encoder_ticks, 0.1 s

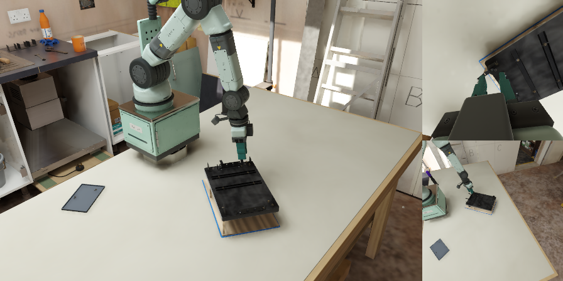R joints -7 38 5 129 -4 8 -17, 377 51 117, 9 6 -99, 53 -85 0, 30. Camera 1074 -875 838, -59 64 -50, 75 66 -3
1972,2479,2102,3515,2004,2138,1852,30

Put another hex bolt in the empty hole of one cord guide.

1984,2454,2109,3521,2001,2158,1845,30
